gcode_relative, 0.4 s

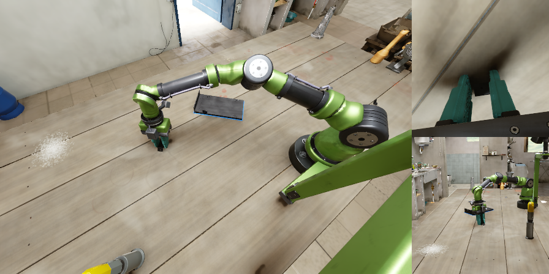R 372 456 14, -12 11 -99, -65 -76 0, 27. Camera 37 463 531, 43 -28 -85, -55 -84 0

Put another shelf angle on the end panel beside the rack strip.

G91 G1 X0.0 Y0.0 Z0.0 A0.0 B0.0 C0.0 S21.1
